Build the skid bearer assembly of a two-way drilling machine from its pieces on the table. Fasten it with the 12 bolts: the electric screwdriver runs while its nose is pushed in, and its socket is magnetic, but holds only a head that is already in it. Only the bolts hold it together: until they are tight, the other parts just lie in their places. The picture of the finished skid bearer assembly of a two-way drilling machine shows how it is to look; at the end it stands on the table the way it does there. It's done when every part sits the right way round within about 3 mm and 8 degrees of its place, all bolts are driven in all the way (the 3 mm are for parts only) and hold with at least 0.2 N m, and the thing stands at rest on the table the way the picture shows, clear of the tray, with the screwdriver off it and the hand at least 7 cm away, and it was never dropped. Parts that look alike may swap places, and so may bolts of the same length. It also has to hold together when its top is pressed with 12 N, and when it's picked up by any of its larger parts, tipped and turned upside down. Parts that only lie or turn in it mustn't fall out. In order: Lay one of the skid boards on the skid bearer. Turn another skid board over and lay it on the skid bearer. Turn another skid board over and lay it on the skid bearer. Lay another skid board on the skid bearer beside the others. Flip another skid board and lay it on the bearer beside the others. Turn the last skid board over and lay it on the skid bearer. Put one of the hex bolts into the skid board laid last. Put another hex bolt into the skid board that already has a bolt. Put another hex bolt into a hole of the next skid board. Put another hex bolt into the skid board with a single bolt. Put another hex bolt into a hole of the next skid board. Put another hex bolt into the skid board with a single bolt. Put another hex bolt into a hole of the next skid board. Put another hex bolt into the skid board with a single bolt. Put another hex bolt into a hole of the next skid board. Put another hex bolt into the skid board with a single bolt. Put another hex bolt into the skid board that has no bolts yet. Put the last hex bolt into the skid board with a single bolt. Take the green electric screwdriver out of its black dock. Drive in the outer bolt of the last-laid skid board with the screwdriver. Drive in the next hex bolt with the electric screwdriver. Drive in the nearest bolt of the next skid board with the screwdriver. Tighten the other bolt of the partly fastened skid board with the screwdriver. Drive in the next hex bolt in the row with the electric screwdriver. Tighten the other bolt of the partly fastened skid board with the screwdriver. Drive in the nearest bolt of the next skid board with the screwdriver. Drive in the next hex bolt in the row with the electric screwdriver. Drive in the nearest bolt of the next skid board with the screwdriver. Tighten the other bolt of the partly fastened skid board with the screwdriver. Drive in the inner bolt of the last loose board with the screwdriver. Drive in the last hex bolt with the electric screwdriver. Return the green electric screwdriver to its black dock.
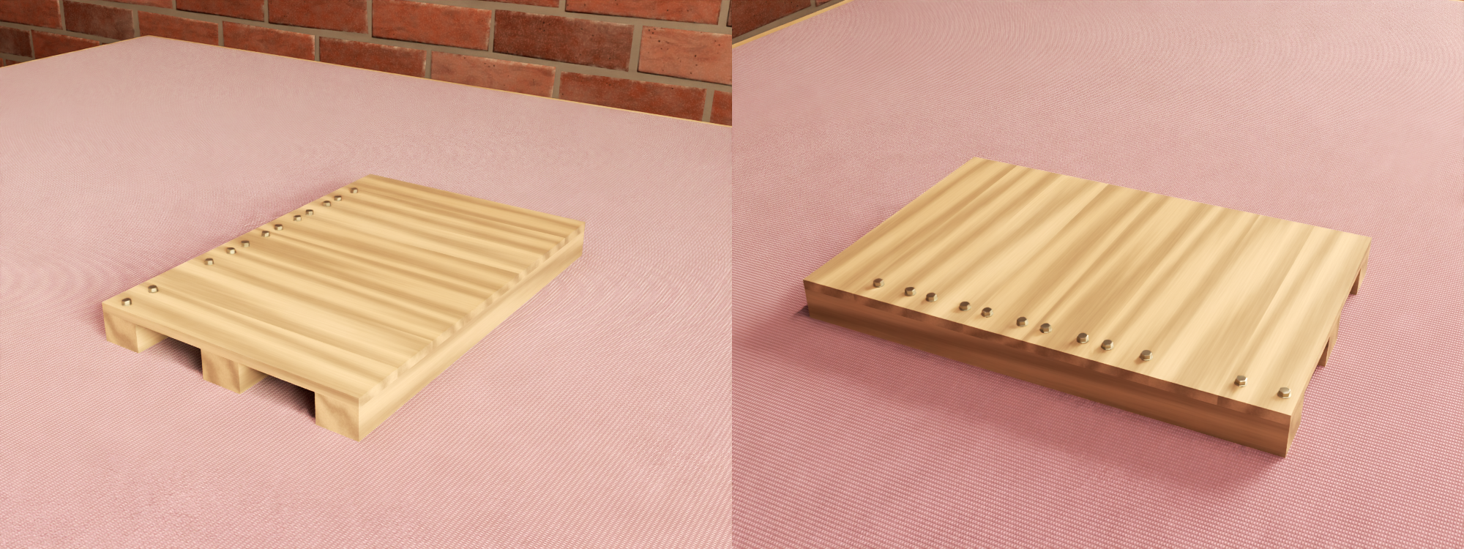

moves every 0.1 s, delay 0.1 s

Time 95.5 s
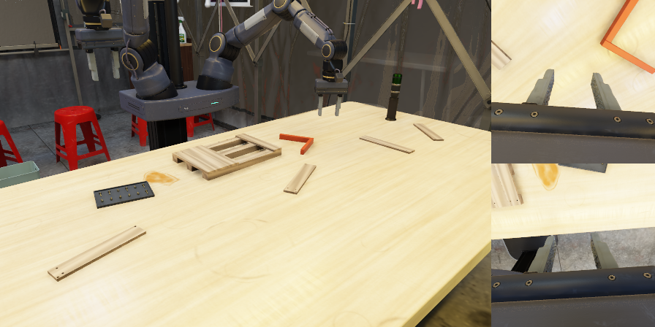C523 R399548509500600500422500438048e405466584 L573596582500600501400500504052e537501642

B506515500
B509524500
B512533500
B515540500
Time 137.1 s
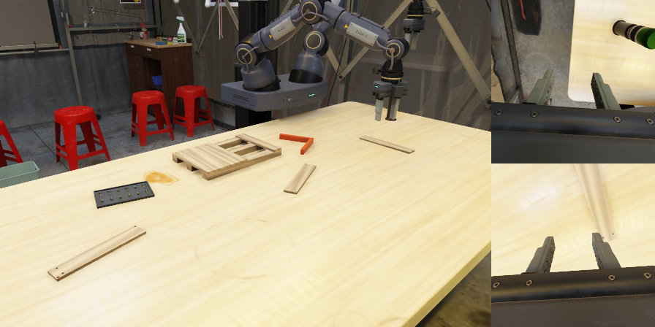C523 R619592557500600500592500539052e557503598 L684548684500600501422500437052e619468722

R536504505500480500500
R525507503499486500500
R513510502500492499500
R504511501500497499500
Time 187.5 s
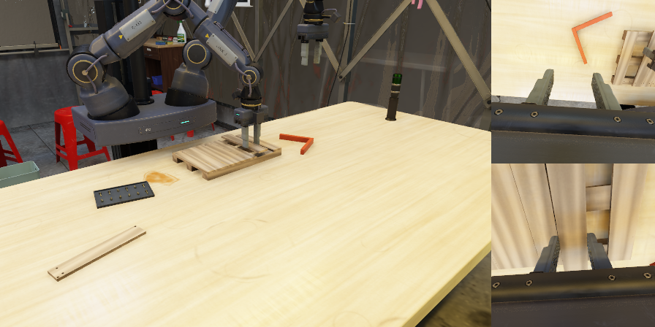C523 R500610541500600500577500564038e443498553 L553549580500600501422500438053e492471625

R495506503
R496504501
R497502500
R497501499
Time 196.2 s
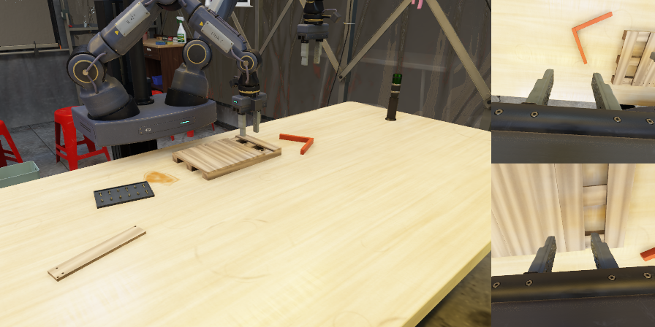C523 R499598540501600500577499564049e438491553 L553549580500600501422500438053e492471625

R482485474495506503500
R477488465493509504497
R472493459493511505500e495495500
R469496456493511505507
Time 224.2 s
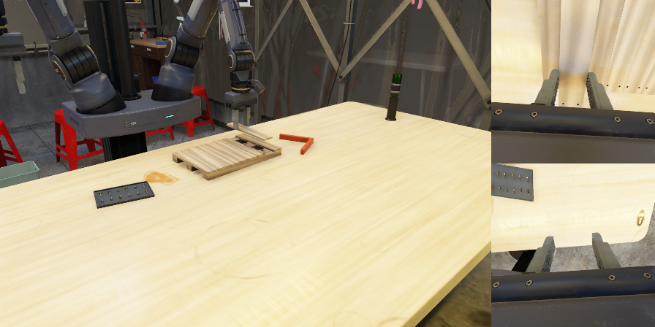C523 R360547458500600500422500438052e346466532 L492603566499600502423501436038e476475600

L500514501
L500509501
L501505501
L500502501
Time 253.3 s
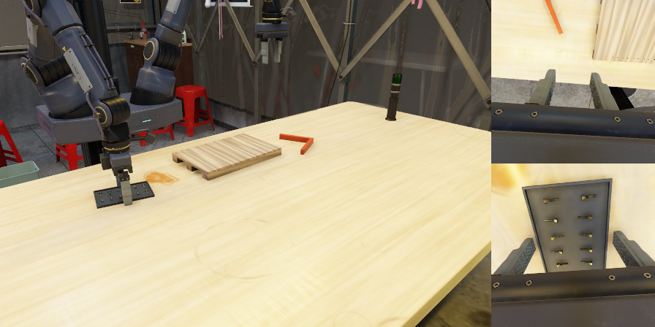C523 R412620475500600500543500410110e377494493 L519548585500600500422500437048e451466617

R499499501500500500460
R499500501500500500460
R499500501500500500490
R499499501500500500490
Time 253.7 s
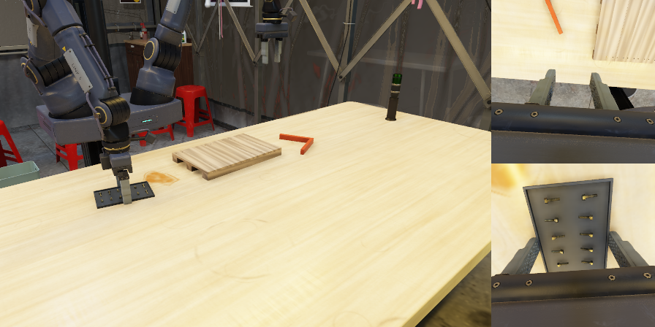C523 R412620475500600500543500410096e377494493 L519548584500600500422500437048e451466617

R499498500500500500490
R499496500
R499493500500501500500
R499490500500502500500
R500487500499504499500
R500483500499507499500
R500482500500510500500
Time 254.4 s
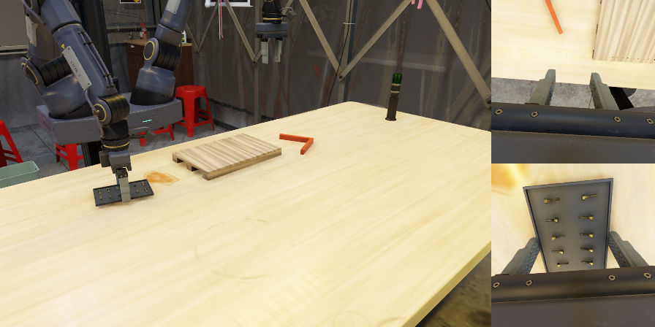C523 R412618475500600500540500409096e376492494 L519548584500600500422500437048e451466617

R499484501500513500500
R499487501500515500500
R499490501500518500500
R498493499500520500500
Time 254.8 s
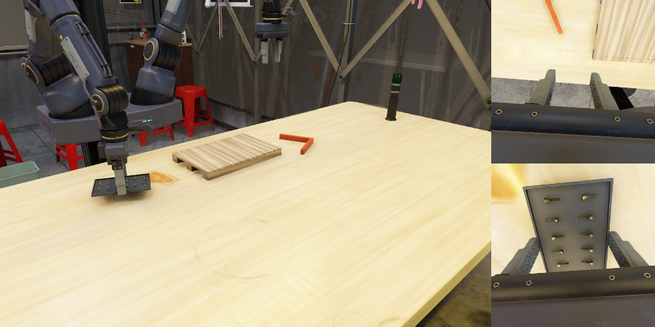C523 R412612475500600500523500403096e375488498 L519548584500600500422500437048e451466617

R499496499500521500500
R499499500500519500500
R499503501500517500500
R498505501499514500500
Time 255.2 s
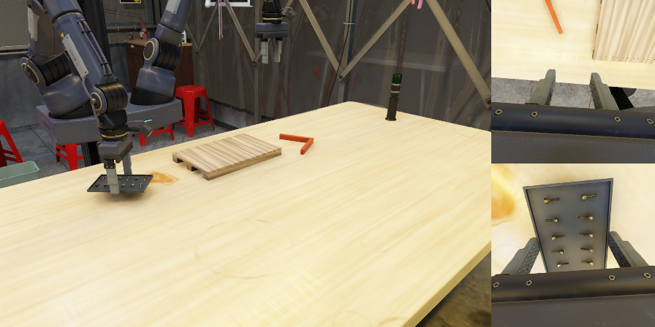C523 R412612474500600500494500400096e377487500 L519548584500600500422500437048e451466617

R499507501499511500500
R499506500500508500500
R499506500500505500500
R499505500
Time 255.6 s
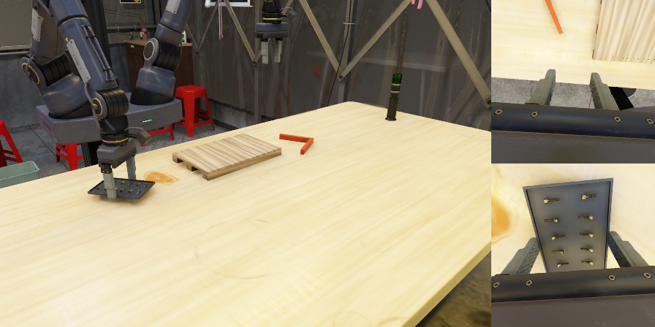C523 R412616475500600499477499403096e380489500 L519548584500600500422500437048e451466617

R499504500
R499503500
R499501500
R499499501
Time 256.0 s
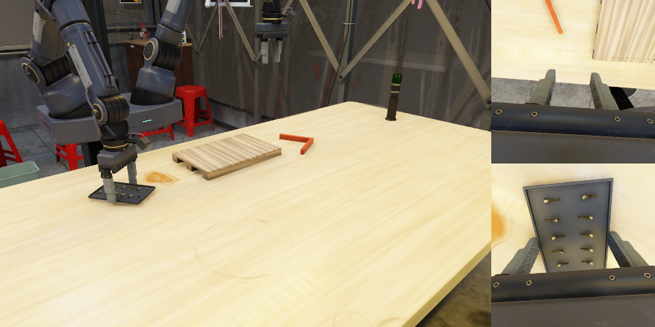C523 R412619474500600499475499403096e382492499 L519548584500600500422500437048e451466617

R499498501
R499498501
R499498500
hold
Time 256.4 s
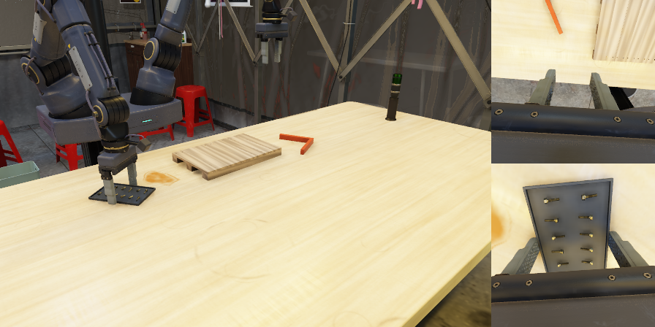C523 R412620474500600499475499403096e382492499 L519548584500600500422500437048e451466617

hold
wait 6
R499498501
hold
R500499501500501500500
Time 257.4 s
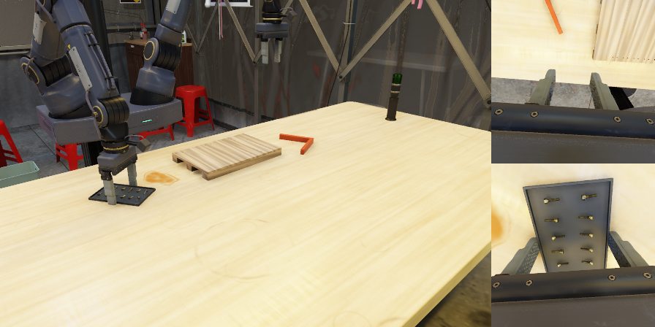C523 R411620474500600499475499403096e382492499 L519548584500600500422500437048e451466617

hold
hold
hold
hold
hold
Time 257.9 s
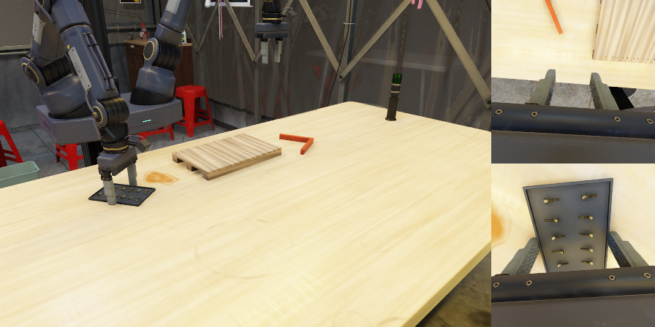C523 R411620474500600500475500403096e382493498 L519548584500600500422500437048e451466617

R500501500499500500514
hold
hold
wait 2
R499502501500500500500
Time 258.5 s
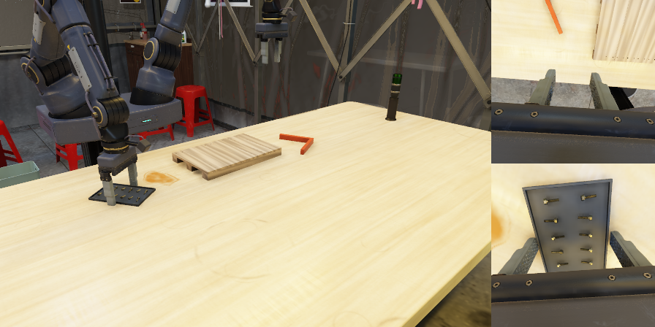C523 R412620474500600499475499403108e382493498 L519548584500600500422500437048e451466617

R499501502
R499498502
R498493501
R496483500
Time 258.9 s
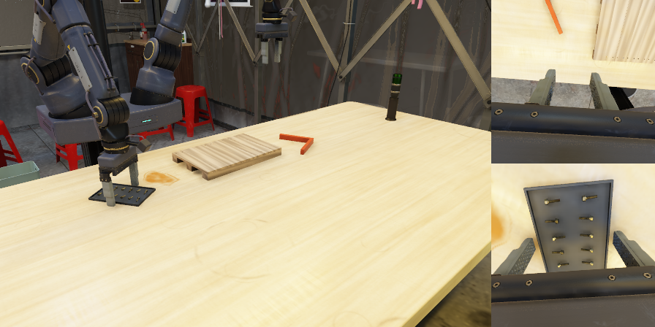C523 R412620475500600500475500403110e382492498 L519548584500600500422500437048e451466617

R494473501
R491466502
R490465503
R491472503
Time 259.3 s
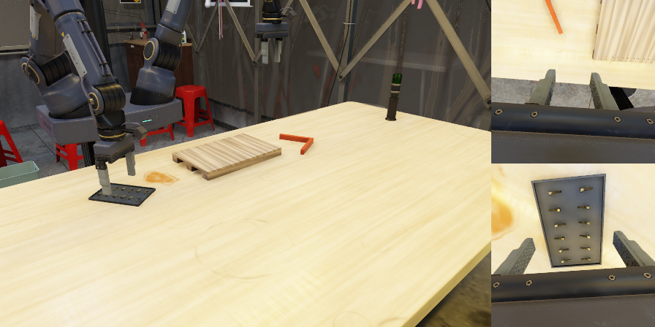C523 R410610475500600499475499403110e376485502 L519548585500600500422500437048e451466617

R494482502
R496492501
R498497500
hold
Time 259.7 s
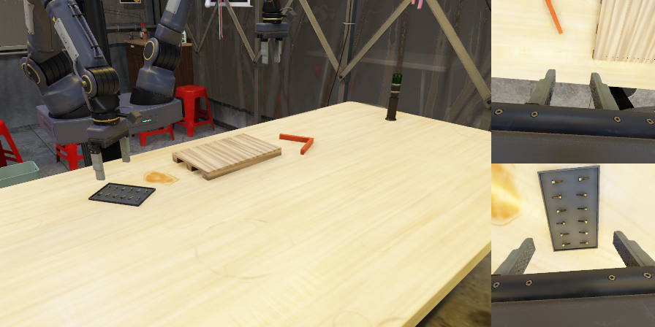C523 R407602476500600499475499403110e371480505 L519548585500600500422500437048e451466617

hold
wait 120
R499499500500501500484
R499498500501502500500
R499497499503506500468
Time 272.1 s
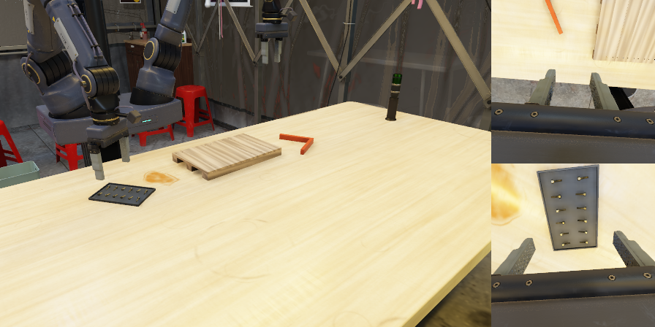C523 R407602475500600500474500404110e371480505 L519548585500600500422500437048e451466617

R499496498505511500500
R499497497508518500460e500505493
R500500497512525500463
R500503498514529501461
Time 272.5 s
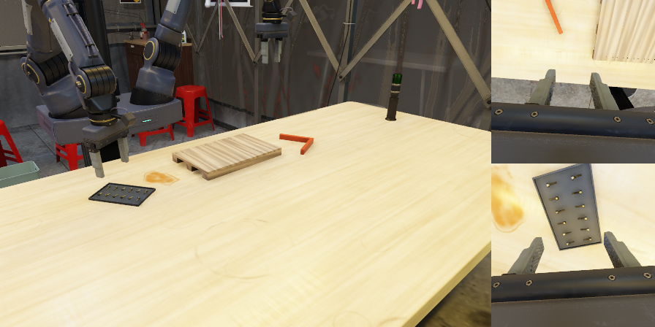C523 R407600474500600509455508411077e370481503 L519548585500600500422500437048e451466617

R500505499515530502500
R500506500514529503473
R500508501514528504500
R500509502515527506481
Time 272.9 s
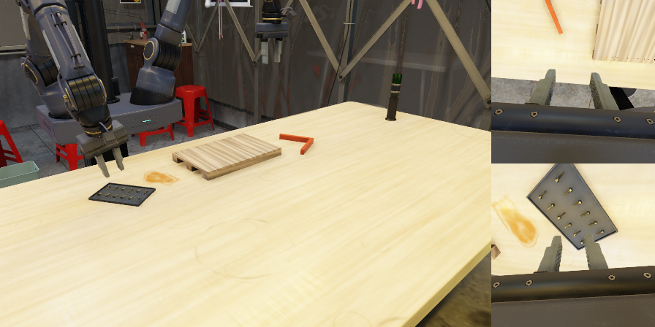C523 R408603474505596528422521441028e371486497 L519548584500600500422500437048e451466617

R500509502516527507500
R500508502515526509500
R500508502516525510500
R500508503516525511500
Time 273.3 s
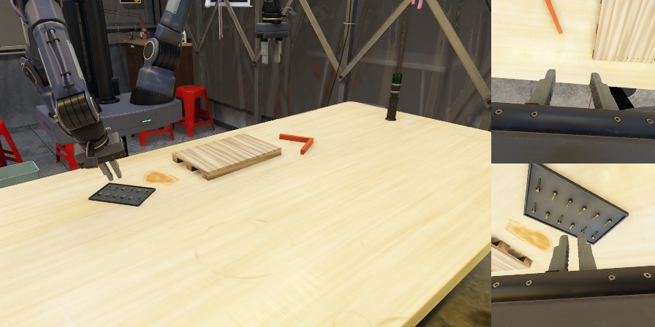C523 R408607475509588547404520481012e373494490 L519548584500600500422500437048e451466617

R499508502516524511500
R499508502515521511500
R499508502512516509500
R500507502508510505500
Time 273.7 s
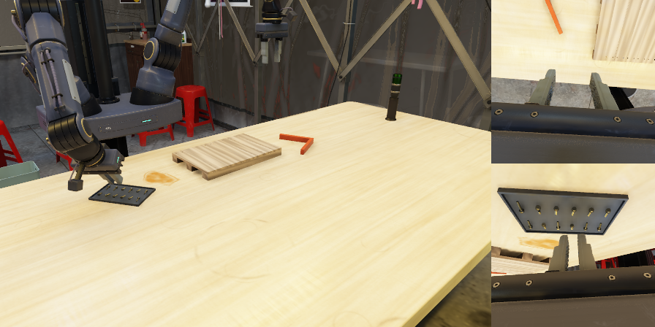C523 R408611475513577562401504516012e375504485 L519548584500600500422500437048e451466617

R499505501504505502500
R499503500502502501500
hold
hold
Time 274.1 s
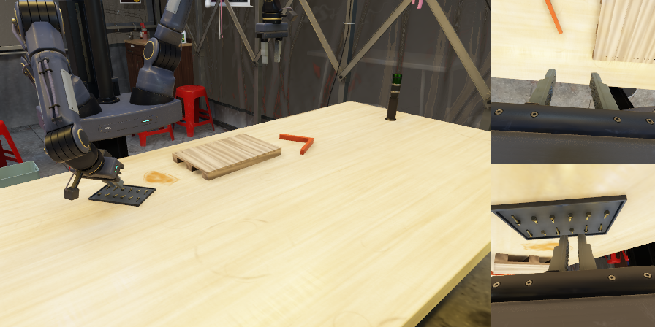C523 R408613476515574565403499523012e375509482 L519548584500600500422500437048e451466617

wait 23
R500501502
R501503505
R502507509500499500500
R502510512500498500500
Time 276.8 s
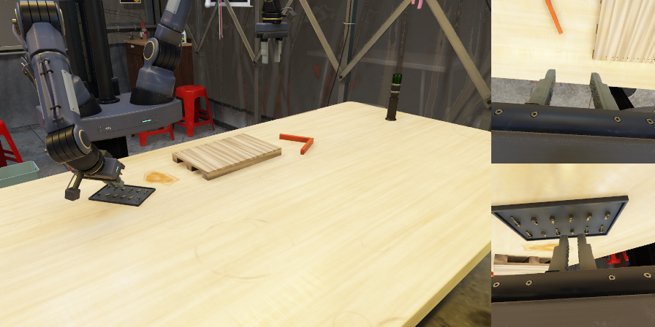C523 R408613476515574565403500523012e376509482 L519548584500600500422500437048e451466617

R502510511
R501507507499499499500
R500504504
hold
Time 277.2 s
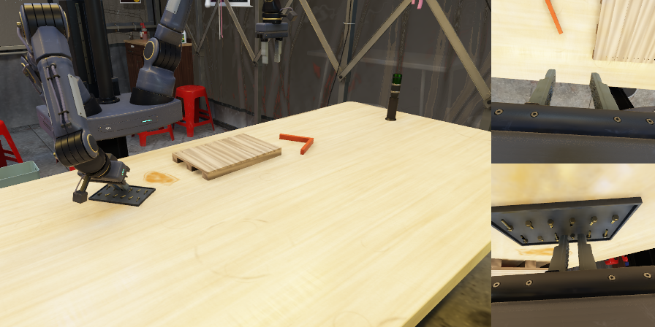C523 R410617480514574565402500521012e377511483 L519548584500600500422500437048e451466617

hold
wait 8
R500500500500500500488
hold
hold
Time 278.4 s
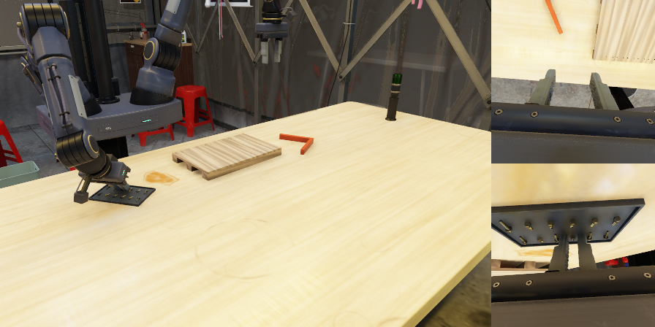C523 R410618481514575565402500521012e378511483 L519548585500600500422500437048e451466617

R499500501
hold
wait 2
R499498501
R499496500
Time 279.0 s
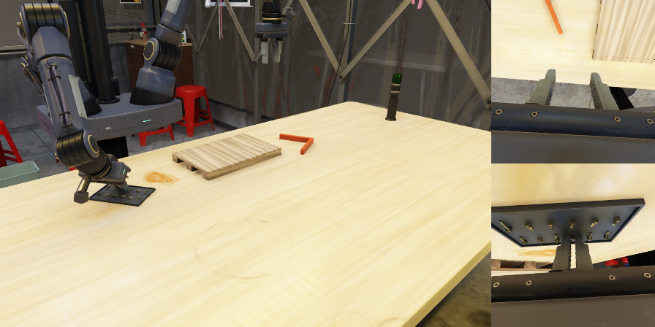C523 R410618481514575565402500521006e378511483 L519548584500600500422500437048e451466617

R500492501500499500500
R500488502499497500500
R503481507496493501500
R506475511492487501500e512474524
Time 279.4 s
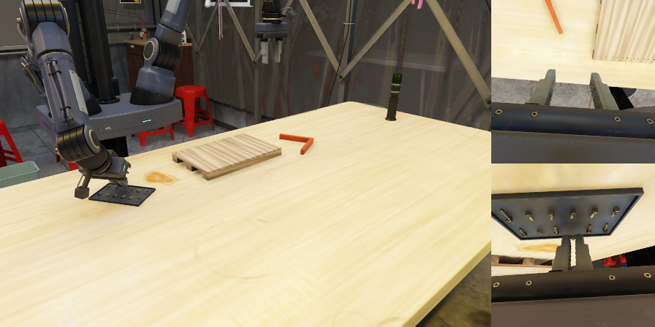C523 R410614481512575565402500518006e377509484 L519548584500600500422500437048e451466617

R511474518489481501500
R516475524486475500500
R521482528484473498500
R526488532484471496500
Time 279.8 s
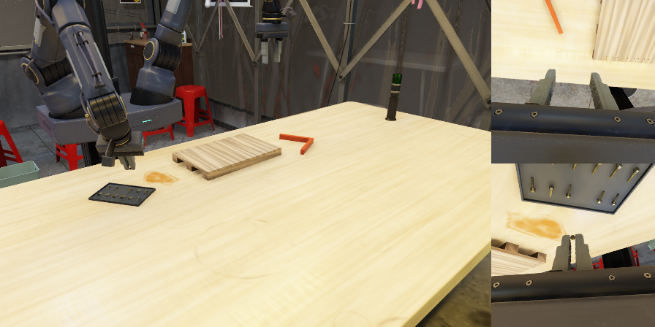C523 R416604489494586551401500488006e383497496 L519548585500600500422500437048e451466617

R528494534484471495500
R530498535484471494500
R532500538485470492500
R532501539486470490500
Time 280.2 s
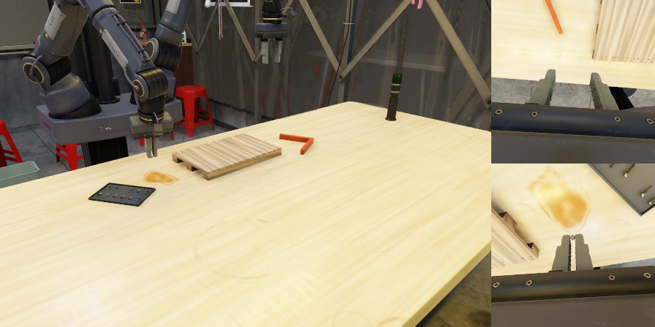C523 R429602503484596525414500448006e391488514 L519548585500600500422500437048e451466617

R533500539488471488500
R533500538489471487500
R535500539490470486500
R534499539492471485500
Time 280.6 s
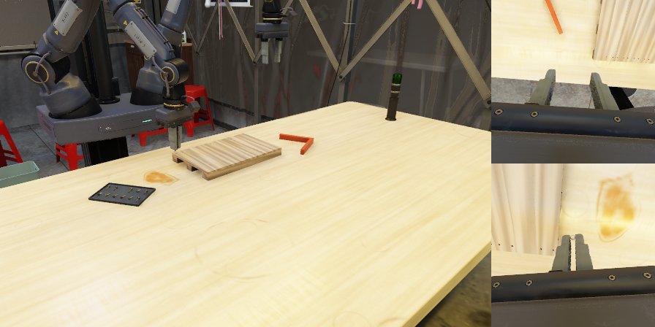C523 R443602519495600503444500417006e396485530 L519548585500600500422500437048e451466617

R535498540494471484500
R535498541495471483500
R535498543497471483500
R534499542499471483500
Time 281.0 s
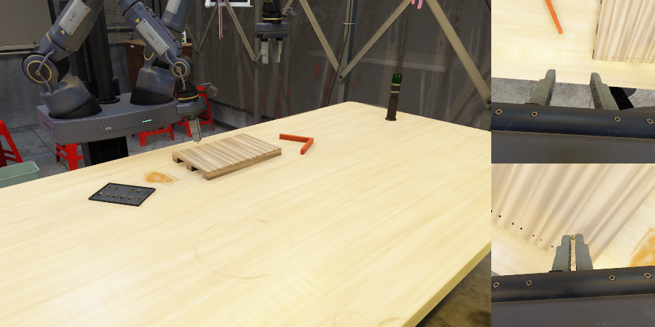C523 R459602536519598496484500401006e397484540 L519548585500600500422500437048e451466617

R534499543501471483500
R534498544503471483500
R534499546505471483500
R533501546507470483500
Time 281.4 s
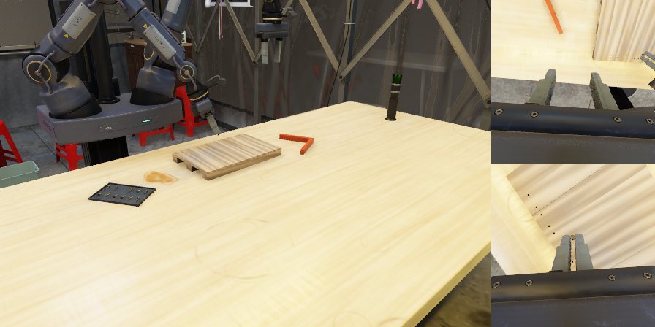C523 R474602555540591511527500404006e400487539 L519548585500600500422500437048e451466617

R527504539507473485500
R521507532507478488500
R515511524506483491500
R509513514505489494500
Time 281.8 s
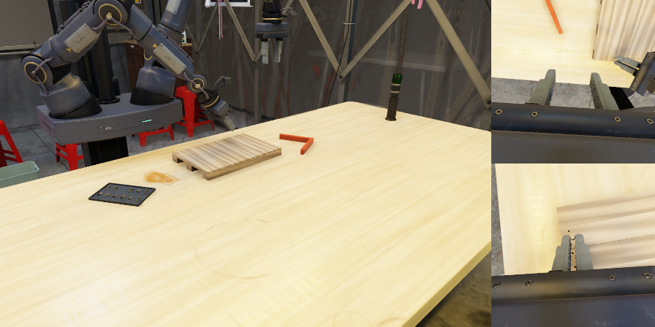C523 R485604571549580535559499419006e406501524 L519548585500600500422500437048e451466617

R504511506503494497500
R501507502
R499503500
hold
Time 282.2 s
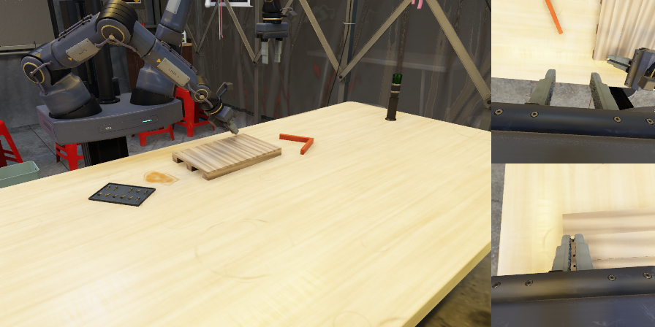C523 R487608574549577542565499424006e409511517 L519548585500600500422500437048e451466617

hold
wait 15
R498500500
R497501500
R497502500
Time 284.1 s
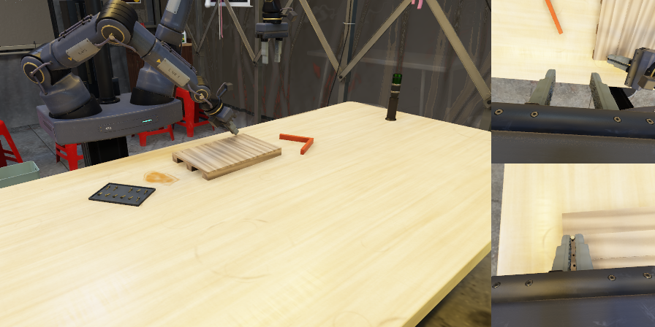C523 R487608573549577541565500424006e409511517 L519548585500600500422500437048e451466617

R497502500
R497502500
hold
R499501500
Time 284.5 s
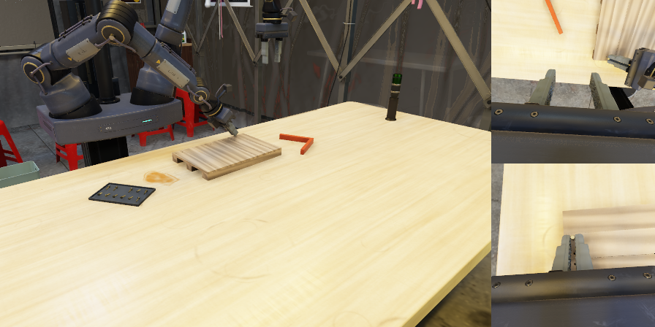C523 R486610573549577541565500424006e409511517 L519548585500600500422500437048e451466617

R499501500
R499501500
hold
R498500500
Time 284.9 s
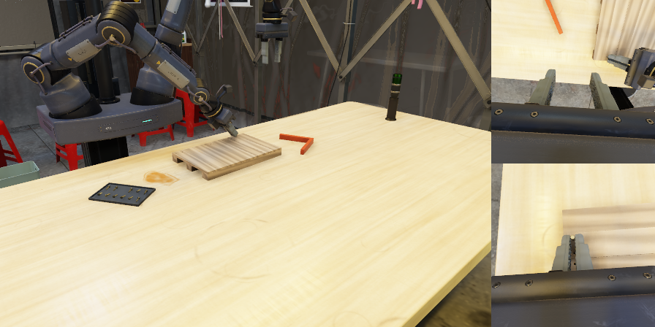C523 R486610573549577541565500424006e409512516 L519548585500600500422500437048e451466617

hold
hold
hold
R499500501
hold
hold
hold
hold
hold
hold
R499501500
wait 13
R499500501
R499499501
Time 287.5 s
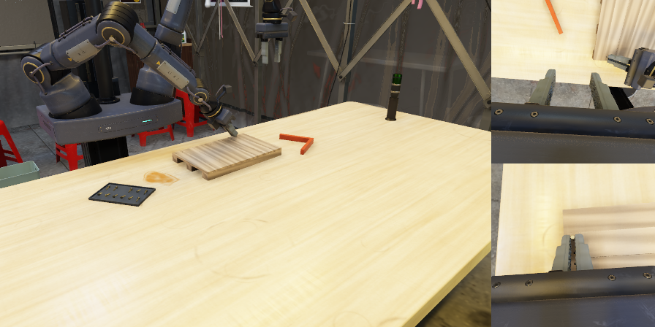C523 R486610573549577542565500424006e409512516 L519548585500600500422500437048e451466617

R500498501
R500498501
R501498502
R501499501
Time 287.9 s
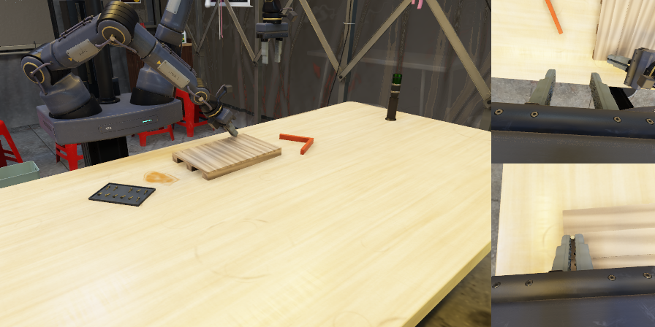C523 R486610573549577541565500424006e409512517 L519548585500600500422500437048e451466617

R500500500
R499501500
R499501500
R499501500
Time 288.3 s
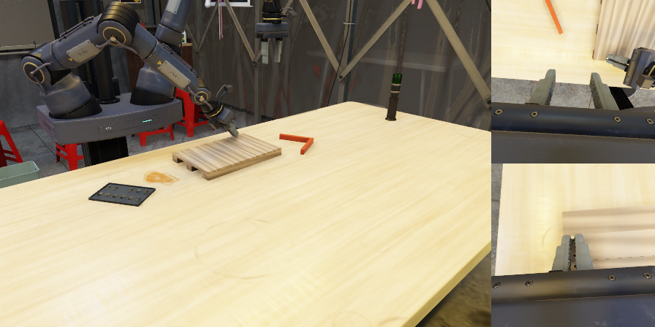C523 R487610574549577541565500424006e410512517 L519548585500600500422500437048e451466617

hold
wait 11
R499499500500500500515
R499499500500500500505
hold
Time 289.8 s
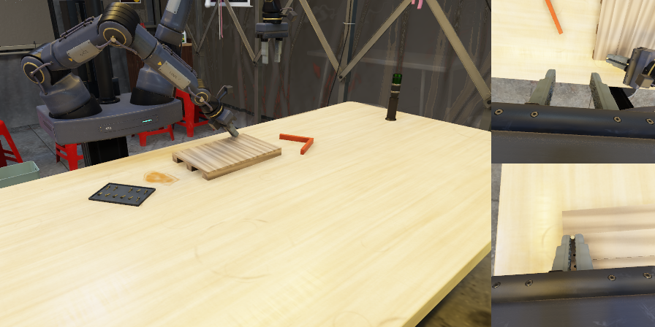C523 R487611574549577541565500424006e410513517 L519548585500600500422500437048e451466617

hold
hold
hold
hold
